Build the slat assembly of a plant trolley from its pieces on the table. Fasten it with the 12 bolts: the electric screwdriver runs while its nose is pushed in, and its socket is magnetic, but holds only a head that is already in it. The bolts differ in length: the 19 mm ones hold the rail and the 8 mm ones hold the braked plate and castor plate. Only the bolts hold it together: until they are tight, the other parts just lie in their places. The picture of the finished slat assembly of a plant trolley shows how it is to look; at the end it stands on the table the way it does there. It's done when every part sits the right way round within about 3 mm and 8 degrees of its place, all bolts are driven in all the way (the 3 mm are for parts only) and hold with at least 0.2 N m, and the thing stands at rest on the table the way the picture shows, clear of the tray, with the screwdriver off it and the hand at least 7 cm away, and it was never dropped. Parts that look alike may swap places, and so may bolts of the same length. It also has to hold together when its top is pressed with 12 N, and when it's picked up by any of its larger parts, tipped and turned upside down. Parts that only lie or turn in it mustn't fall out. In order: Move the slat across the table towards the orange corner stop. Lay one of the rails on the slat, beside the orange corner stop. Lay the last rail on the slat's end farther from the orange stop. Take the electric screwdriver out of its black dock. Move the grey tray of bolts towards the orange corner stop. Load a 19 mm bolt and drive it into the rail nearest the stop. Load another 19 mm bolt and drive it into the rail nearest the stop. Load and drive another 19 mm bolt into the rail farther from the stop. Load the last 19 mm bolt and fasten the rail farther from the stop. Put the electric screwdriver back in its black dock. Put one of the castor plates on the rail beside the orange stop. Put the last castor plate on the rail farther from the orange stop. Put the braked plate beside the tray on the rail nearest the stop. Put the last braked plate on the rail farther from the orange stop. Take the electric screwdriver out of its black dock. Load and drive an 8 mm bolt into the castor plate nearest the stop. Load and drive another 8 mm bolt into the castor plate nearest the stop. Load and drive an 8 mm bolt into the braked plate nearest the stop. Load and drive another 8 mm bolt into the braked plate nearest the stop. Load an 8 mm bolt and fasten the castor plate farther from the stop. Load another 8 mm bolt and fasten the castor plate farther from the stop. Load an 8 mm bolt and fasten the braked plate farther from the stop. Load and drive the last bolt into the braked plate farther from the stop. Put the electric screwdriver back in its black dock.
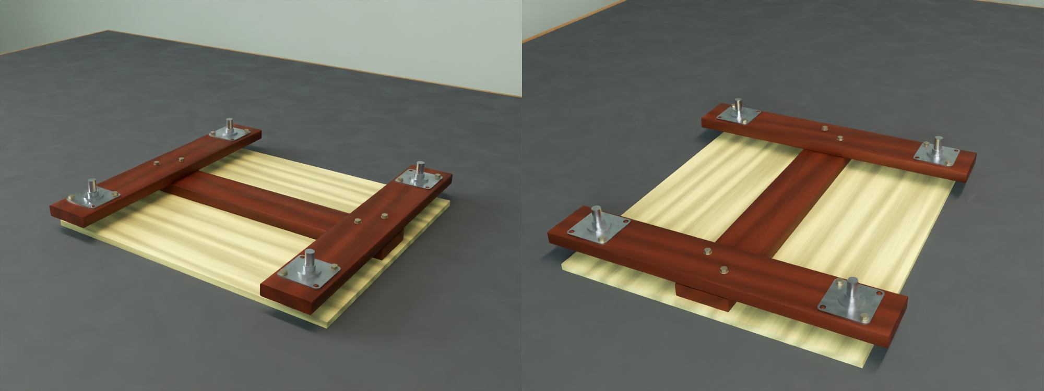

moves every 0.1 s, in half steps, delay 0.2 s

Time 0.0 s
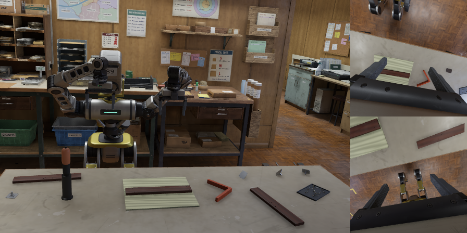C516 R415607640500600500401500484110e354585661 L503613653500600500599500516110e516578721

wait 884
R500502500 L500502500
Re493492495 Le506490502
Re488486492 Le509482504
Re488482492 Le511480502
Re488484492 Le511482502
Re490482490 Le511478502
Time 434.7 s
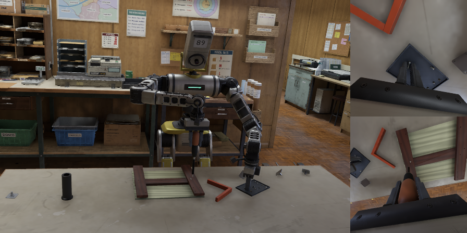C516 R532639617501600499401501484035e462586636 L598686604500600500537500593010e614630675

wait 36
R500500500 L500508500500500500490
R501506498
R502512497 L500506500
R502514497 L502498501
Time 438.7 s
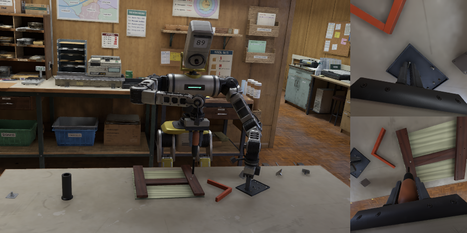C516 R532640617501600499401501484035e462586636 L598686604500600500537500593002e614630675

R501514498 L498490506499498502500
R500516500 L492476519498492503500
R500518500 L482468536499484504500
R500516500 L473466557500476507500e535516541
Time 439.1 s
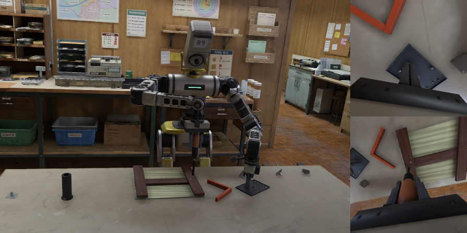C516 R532642617501600500401501484035e462587636 L598685605499600499536501593002e614630675

R499516502 L464468570499468509500
L458470580498464511500e541518557
R498516499500500500500 L453474584497460512500e541514557
L449480582498458513500e535510555
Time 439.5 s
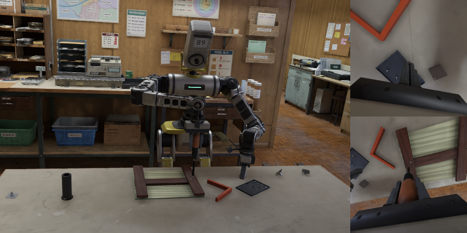C516 R533642617501600499401500484035e463587636 L592677618495600497517504599002e621634684

L444484575499454516500
R499516502 L435486567497450515500
L426490559497448515500e492526533
R500516500 L415494546496448517500
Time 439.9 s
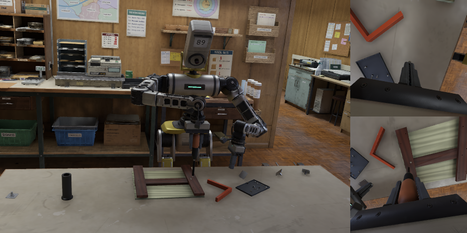C516 R533642616501600500401500484035e463587636 L580673635487599491484507598002e628638696

L408496536496446517500e473524508
R498516499 L399496528496444517500e463522494
R497518501 L397498519496446517500e459514479
L397504512496452517500e458508466
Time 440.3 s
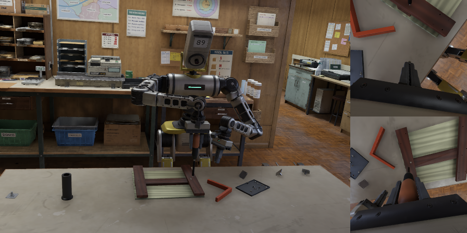C516 R533642617500600500401500484035e463587636 L562671645481596481446506584002e623644701

L399508499497460512500e453500451
L399512484499470509500e446490437
L402514474498480506500e437484433
L403516468499490504500e436478434
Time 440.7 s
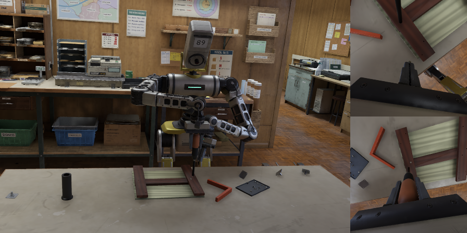C516 R533642617500600499401500484035e463587636 L540672647479594471421502562002e614645694

R499516502 L411518464499494502500
L423518464499496502500e437480457
L437520472e453478463
L459526479501498503500
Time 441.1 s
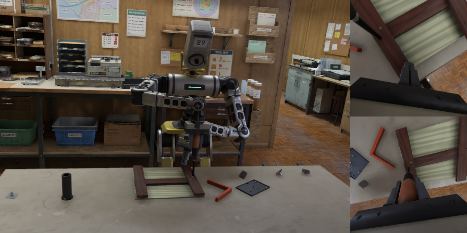C516 R533643617500600499401500484035e463587636 L520676640480593469417501555002e599642681

L476532486e483490489
R498516499 L491530496e498490489
L498524499
R500516500 L502518501
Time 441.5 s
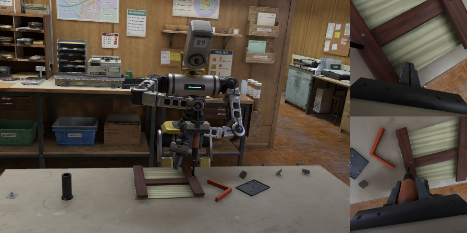C516 R533643617500600499401500484035e463587636 L511681636480593468416500554002e591639676

R499516502 L501512498
L500508500
hold
hold
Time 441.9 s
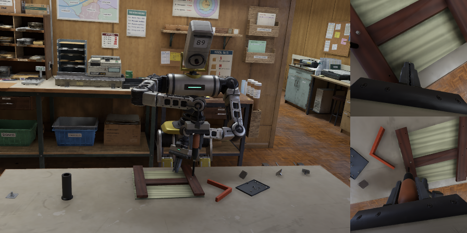C516 R533643617500600499401500484035e463587636 L511685637479593469416500554002e592638675

R498516499
hold
R498518499
hold
